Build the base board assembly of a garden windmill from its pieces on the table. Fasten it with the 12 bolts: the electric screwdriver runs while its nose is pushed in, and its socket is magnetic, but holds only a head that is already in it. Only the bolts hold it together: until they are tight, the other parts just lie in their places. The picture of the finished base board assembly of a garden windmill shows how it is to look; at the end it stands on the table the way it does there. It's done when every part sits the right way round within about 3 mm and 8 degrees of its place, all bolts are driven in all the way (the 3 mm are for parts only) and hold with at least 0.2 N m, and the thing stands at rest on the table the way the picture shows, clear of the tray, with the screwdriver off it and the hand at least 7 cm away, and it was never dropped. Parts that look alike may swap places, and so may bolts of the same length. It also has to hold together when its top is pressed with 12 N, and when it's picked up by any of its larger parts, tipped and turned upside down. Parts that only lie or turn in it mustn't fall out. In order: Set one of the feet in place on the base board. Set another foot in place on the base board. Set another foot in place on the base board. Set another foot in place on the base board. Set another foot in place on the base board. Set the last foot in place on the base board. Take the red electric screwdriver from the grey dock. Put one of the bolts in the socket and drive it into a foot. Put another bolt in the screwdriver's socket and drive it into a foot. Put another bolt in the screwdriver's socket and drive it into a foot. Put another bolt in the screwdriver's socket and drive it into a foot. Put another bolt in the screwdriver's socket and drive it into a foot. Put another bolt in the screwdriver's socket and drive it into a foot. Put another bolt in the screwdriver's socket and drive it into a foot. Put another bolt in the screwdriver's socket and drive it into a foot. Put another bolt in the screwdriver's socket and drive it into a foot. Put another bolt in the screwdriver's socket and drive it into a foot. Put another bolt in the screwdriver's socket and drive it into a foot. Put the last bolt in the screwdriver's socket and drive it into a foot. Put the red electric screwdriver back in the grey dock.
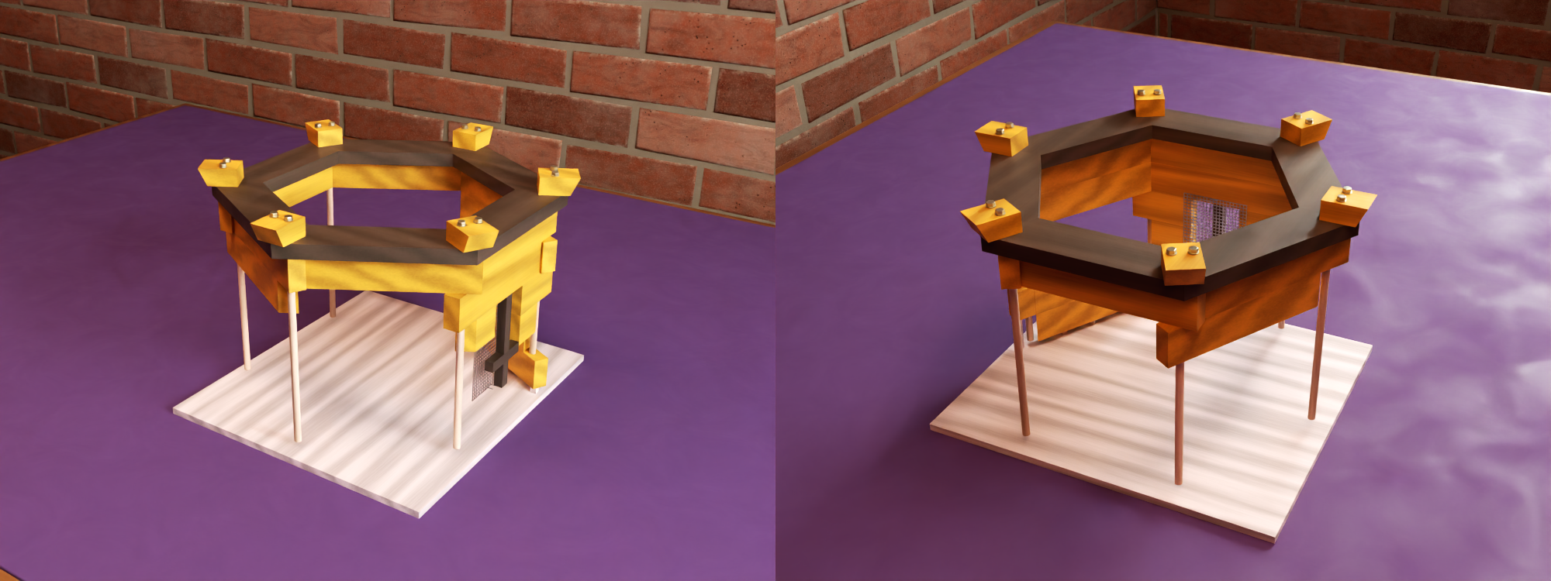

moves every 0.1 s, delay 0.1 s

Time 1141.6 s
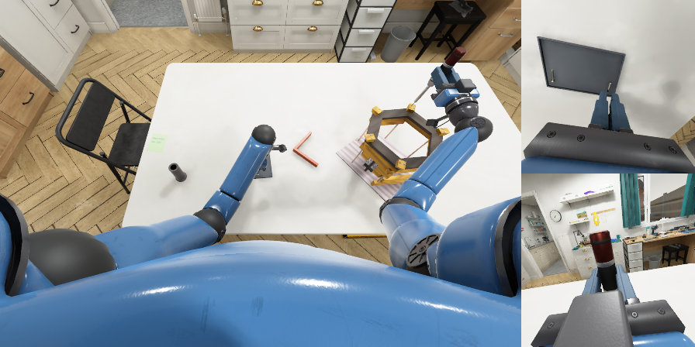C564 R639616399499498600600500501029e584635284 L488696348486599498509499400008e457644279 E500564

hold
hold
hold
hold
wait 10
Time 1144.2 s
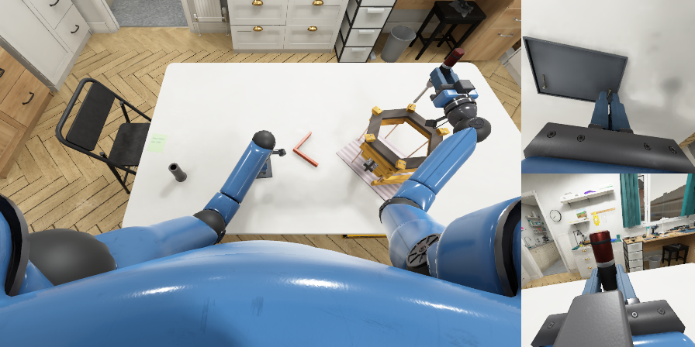C564 R639617399499498600600500501029e584635284 L488703348486599499509500400008e457645278 E500564

R499501499 L500503500
L500502500
R500502500 L499501500
L499501501
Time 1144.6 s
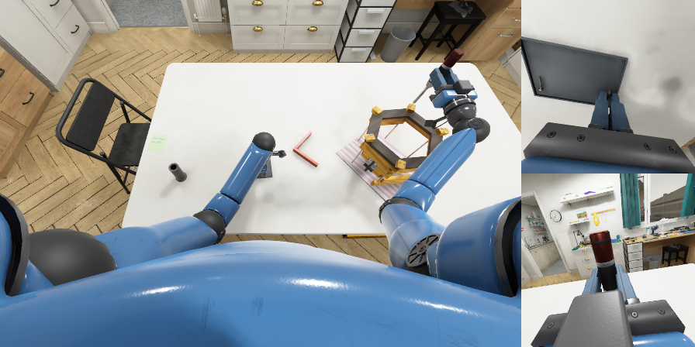C564 R638617399499498600600500501029e584635284 L488704348486599499509500400008e457645278 E500564

L500500502
L501500503
L501500503
L501500503
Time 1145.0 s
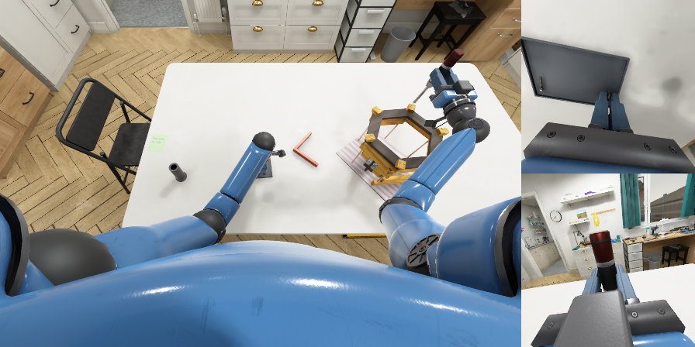C564 R639617399499497600600500501029e584635285 L488705349486599499509500400008e458644279 E500564

hold
hold
L500499499
L499499498
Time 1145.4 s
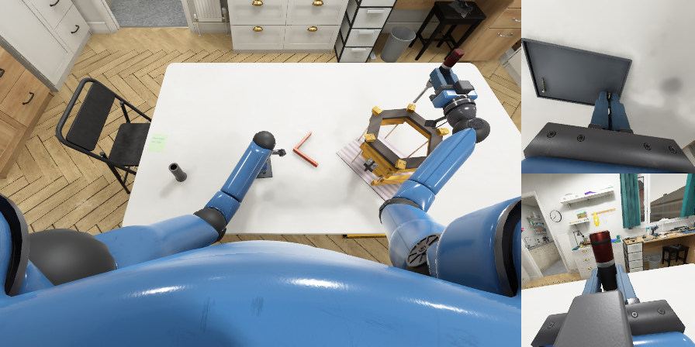C564 R639617399499497600600500501029e584635285 L488705349486599499509500400008e458644280 E500564

L497500498
L496500499
L497501500
L499502500
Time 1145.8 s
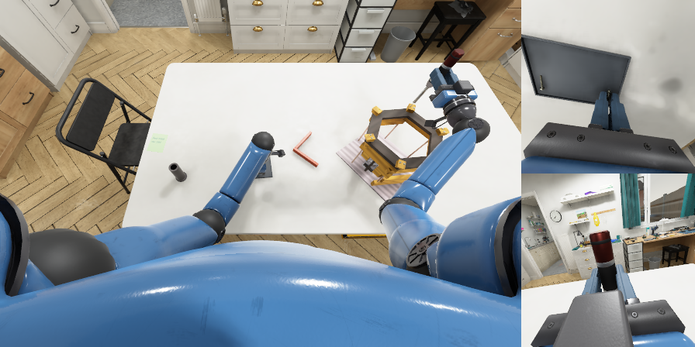C564 R639617399499497600600500501029e584635285 L487705349486599499509500400008e457645279 E500564

L500502500
L501502500
hold
hold
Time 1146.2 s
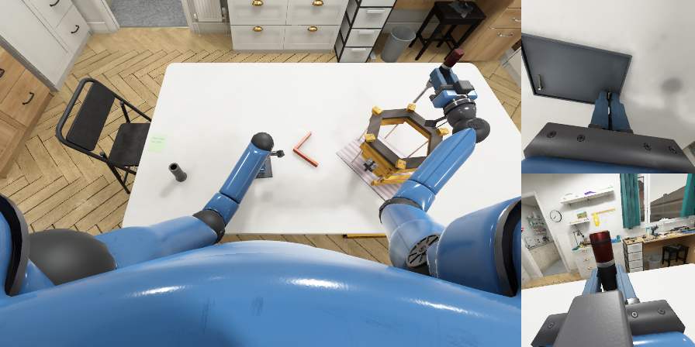C564 R639617399499497600600500501029e584635285 L487705349486599499509500400008e457645279 E500564

L500500501500500499500
L500500502500500498500
L500501502500500498500
L500501502500500498500
